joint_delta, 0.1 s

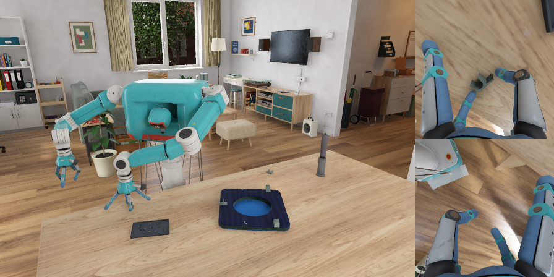R joints 25 60 -31 112 64 -95 106, 386 -367 100, 0 0 -100, 42 -91 0, 37, tips 0 -25 123, 96 0 109, 0 26 123, -94 0 111. L joints 67 5 -80 66 -113 77 115, 414 -41 20, -1 0 -100, 77 64 -1, 51, tips 0 33 123, 92 0 112, 0 -32 123, -96 0 108. Torso joints 481. Base. Camera 1389 609 703, -91 -26 -32, -27 96 -2

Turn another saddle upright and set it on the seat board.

R500500500500500500500501t500500500i500500500m500500500r497500497 L500500500500500500500498t500497500i504500496m500502500r500500500 B500500500
